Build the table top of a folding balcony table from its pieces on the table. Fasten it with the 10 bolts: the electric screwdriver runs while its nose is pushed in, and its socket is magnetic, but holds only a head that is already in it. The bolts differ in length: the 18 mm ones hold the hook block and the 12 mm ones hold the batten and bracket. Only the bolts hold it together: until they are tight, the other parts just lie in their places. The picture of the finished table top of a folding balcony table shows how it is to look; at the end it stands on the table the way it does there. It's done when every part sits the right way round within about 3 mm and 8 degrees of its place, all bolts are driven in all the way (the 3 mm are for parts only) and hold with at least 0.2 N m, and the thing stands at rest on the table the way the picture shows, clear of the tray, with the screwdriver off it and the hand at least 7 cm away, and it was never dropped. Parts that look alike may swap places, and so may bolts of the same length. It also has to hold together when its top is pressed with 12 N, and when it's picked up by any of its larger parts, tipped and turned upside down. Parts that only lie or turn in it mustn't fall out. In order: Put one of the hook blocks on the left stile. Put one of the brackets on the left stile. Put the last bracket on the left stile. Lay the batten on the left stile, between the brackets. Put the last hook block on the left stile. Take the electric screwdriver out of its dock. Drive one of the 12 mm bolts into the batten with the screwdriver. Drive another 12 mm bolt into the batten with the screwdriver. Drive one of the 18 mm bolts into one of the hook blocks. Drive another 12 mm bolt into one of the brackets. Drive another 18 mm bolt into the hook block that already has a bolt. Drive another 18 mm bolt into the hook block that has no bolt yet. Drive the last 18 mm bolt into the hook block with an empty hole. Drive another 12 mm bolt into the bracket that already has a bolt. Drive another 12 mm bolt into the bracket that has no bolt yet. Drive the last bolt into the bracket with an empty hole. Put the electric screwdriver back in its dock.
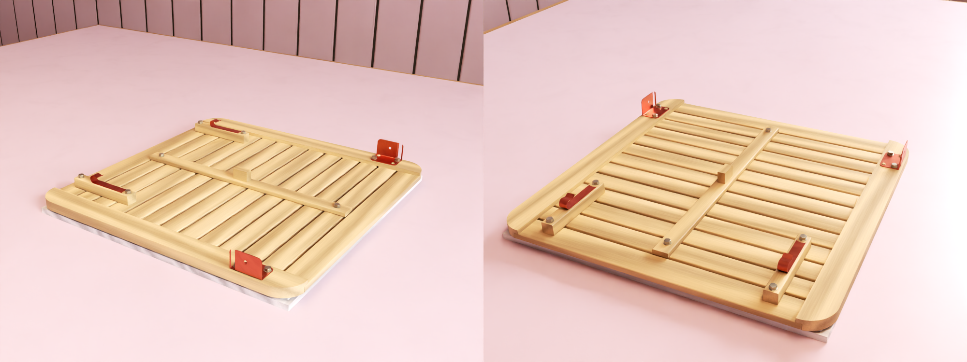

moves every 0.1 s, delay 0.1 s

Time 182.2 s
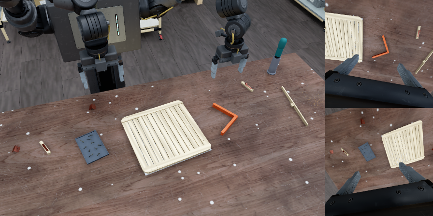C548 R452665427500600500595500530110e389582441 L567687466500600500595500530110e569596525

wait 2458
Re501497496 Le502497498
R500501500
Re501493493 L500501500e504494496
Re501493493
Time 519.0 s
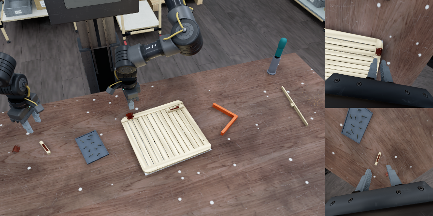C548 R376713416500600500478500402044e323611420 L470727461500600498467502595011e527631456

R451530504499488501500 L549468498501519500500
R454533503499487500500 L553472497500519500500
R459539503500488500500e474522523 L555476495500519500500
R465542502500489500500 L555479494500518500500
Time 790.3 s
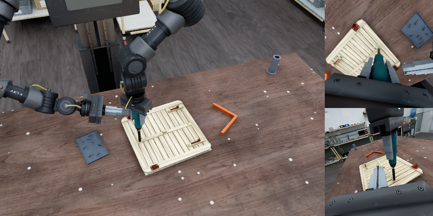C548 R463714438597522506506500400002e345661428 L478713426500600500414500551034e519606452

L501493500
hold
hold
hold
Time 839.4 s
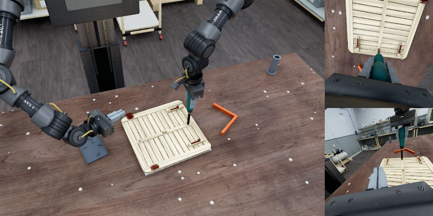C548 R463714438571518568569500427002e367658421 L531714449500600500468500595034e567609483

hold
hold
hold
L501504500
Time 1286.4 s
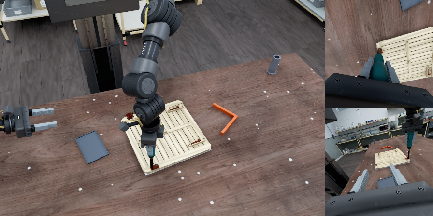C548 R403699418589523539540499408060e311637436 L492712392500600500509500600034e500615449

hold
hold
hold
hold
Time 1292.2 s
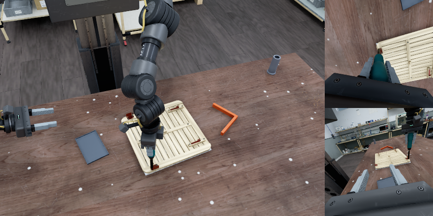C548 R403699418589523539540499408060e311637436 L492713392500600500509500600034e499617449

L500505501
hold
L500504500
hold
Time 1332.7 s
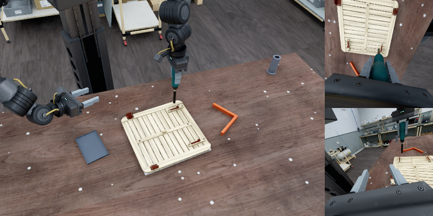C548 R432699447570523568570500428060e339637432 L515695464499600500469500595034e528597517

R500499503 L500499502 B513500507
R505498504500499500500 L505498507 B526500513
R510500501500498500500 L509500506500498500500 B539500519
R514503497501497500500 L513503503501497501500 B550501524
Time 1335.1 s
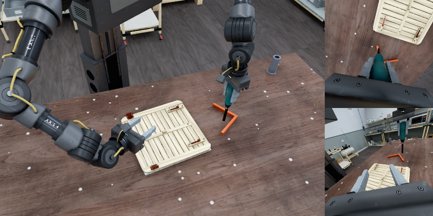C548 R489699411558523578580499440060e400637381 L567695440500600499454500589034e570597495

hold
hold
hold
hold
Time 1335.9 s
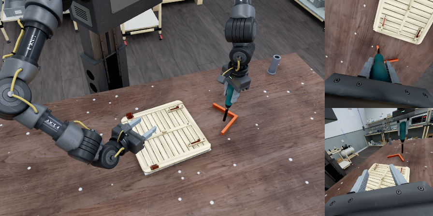C548 R489699411558523578580500440060e400637381 L568696440500600499454500589034e570597496

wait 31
L501499502
L504499506
L510498512500499500500
L517497521500498500500
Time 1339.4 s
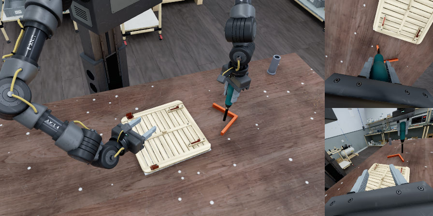C548 R489699411558523578580500440060e400637381 L568696441500600499454500589034e571597496

L523495529500496500500
L528493536500493500500
L532491541500490500500
L534491543500487500500
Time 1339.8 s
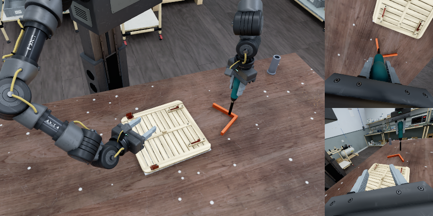C548 R489699411558523578580500440060e400637381 L578694453500600499448501586034e582594509

L534490545500485500500
L534489545500484500500
L536488547500482500500
L536488547501481501500
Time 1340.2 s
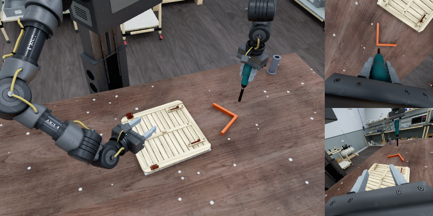C548 R489699411558523578580500440060e400637381 L589691468500600499435501576034e590592522

L537488546501480501500
L538488544500479500500
L538488544500478500500
L538488545500477500500
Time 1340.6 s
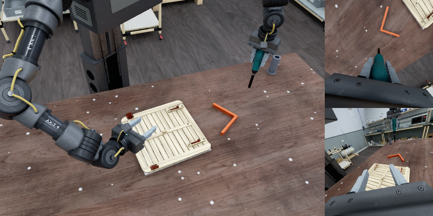C548 R489699411558523578580500440060e400637381 L606686487500600499415500553034e597590544

L537488546500476500500
L536488546500476499500e504494537
L536488546501475500500
L536488545501475500500
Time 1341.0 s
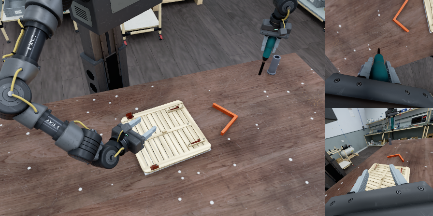C548 R489699411558523578580500440060e400637381 L618683503500600499404500527034e599589556

L536489545500474500500
L536491544500474499500
L536493545500473500500
L536495545501473500500
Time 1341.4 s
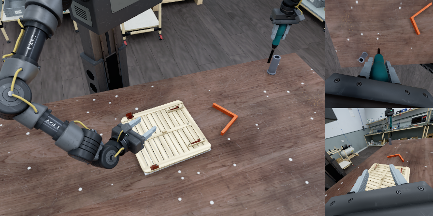C548 R489699411558523578580500440060e400637381 L634679522500600499401500489034e599589569

L535497545501472500500
L534501542501473499500
L530507537500476499500
L525514530500481499500
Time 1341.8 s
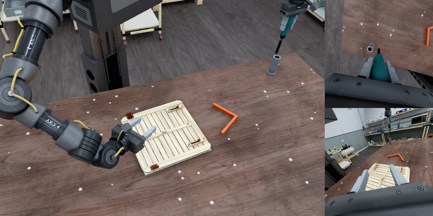C548 R489699411558523578580500440060e400637381 L648678539500600499411499454034e599592572

L517519521500486500500
L509520511501492500500
L503518504
L500513500
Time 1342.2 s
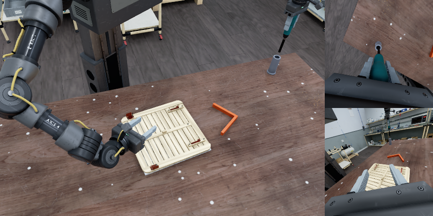C548 R489699411558523578580500440060e400637381 L654685546499600499420499440034e600597570

L499507500
L499502500
hold
L500499500
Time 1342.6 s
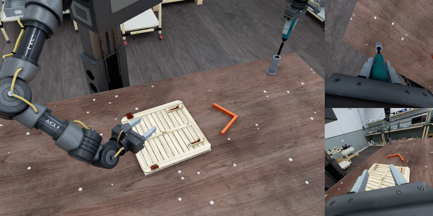C548 R489699411558523578580500440060e400637381 L654689546500600500420500440034e600599569

hold
hold
hold
hold
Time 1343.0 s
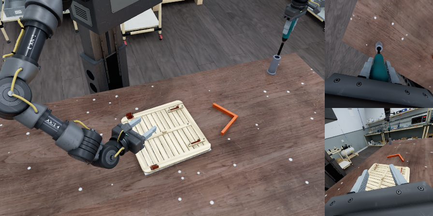C548 R489699411558523578580500440060e400637381 L654689546500600500420500440034e600599569

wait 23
L499499500
L498503500
L497508500
L498513500
L499516500
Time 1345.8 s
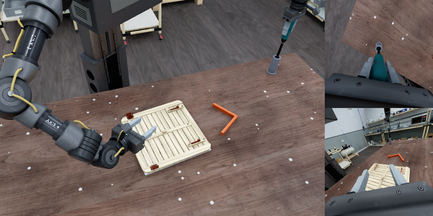C548 R489699411558523578580500440060e400637381 L653691546500600500420500440034e600600570

L499520500
L499525500
L500528499
L499529500
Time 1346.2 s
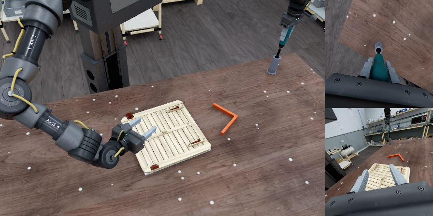C548 R489699411558523578580500440060e400637381 L653700546499600500420499440034e600605568

L500527500
L500524500
L500520500
L499516501
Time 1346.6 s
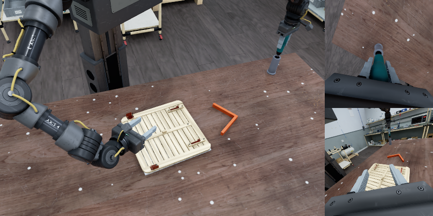C548 R489699411558523578580500440060e400637381 L653711546499600500420499440034e599613564

L500512500
L500510501
L500507500
L500504500
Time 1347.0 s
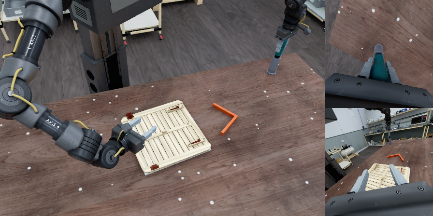C548 R489699411558523578580500440060e400637381 L653716546500600500420499440034e599618562

L500501500
L499500500
hold
hold
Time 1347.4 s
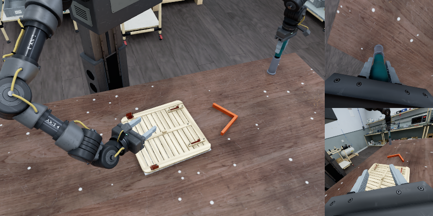C548 R489699411558523578580500440060e400637381 L653717546500600500420500440034e599619561

hold
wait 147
L499500500499500500526
hold
hold
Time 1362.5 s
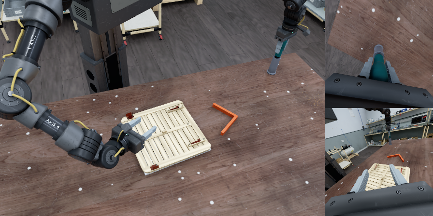C548 R489699411558523578580500440060e400637381 L653717546500600499420500440034e599619562

hold
L500500500
hold
L500497500
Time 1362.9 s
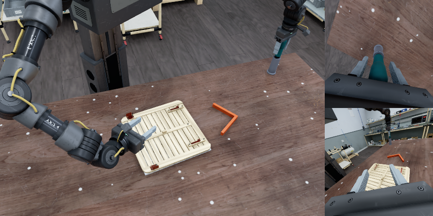C548 R489699411558523578580500440060e400637381 L653717546500600499420499440060e599619562

L500491500
L501482500
L500472501
L501462501
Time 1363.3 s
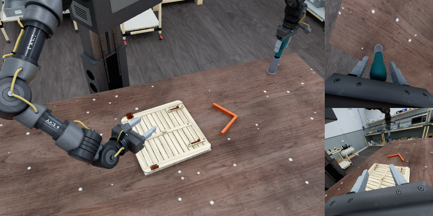C548 R489699411558523578580500440060e400637381 L653711546500600499420500440060e599614565

L500455501
L500455501
L499459500
L493467499
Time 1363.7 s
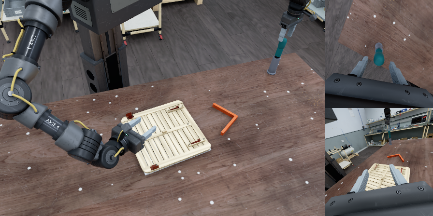C548 R489699411558523578580500440060e400637381 L653696546500600499420500440060e600605569

L485475498e498478519
Re499500500 L472483498
L460490498e494486537
Re497504499 L449496497
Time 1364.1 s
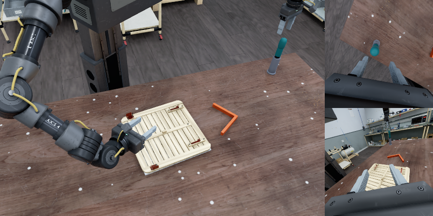C548 R489699411558523578580500440060e400637381 L644688545500600499420500440060e598597581

L445496494e492493534
Re498503500 L442503495
L443503494
L443507496
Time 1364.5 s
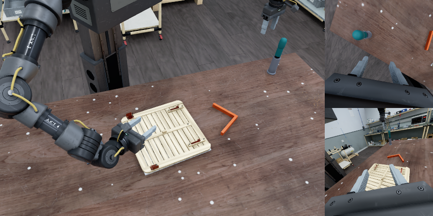C548 R489699411558523578580500440060e400637381 L623687543501600499420500440060e595596593

L444505495e496501511
Re500500500 L448505495
L454503495
L464502497e500501500
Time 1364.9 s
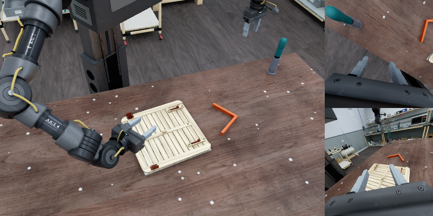C548 R489699411558523578580500440060e400636381 L605689542501600499420500440060e594596597

Re499500500 L475500497
L485501498e501498497
Re497504499
L498498500e500495498
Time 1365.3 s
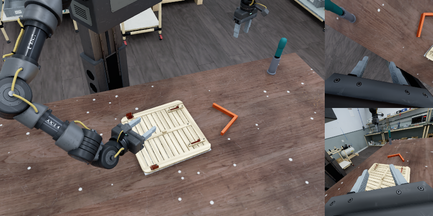C548 R489699411558523578580500440060e400637381 L596689541500600499420500440060e594598597

Re497504499 L499501501
Le500496498
hold
hold
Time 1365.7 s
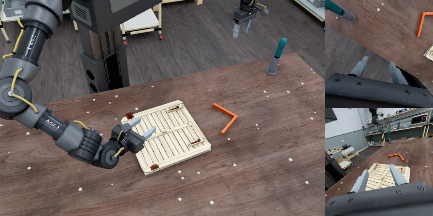C548 R489699411558523578580500440060e400637381 L595689541500600499420499440060e594598597

hold
hold
hold
hold
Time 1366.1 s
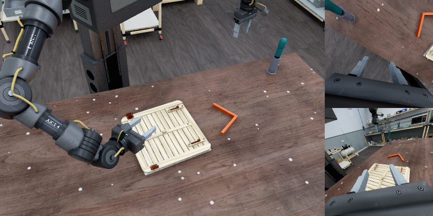C548 R489699411558523578580500440060e400636381 L596689541500600499420499440060e594597597

hold
hold
hold
hold
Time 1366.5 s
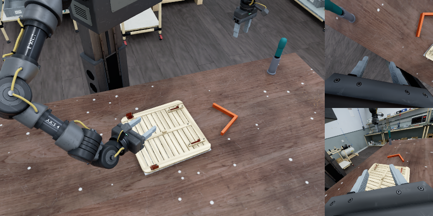C548 R489699411558523578580500440060e400636381 L596689541500600499420499440060e594597597

hold
hold
hold
hold
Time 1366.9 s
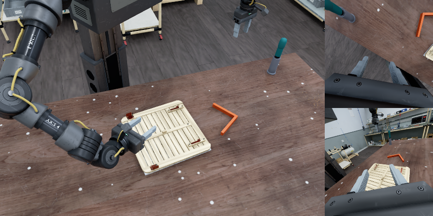C548 R489699411558523578580500440060e400636381 L596689541500600499420499440060e594597597

done
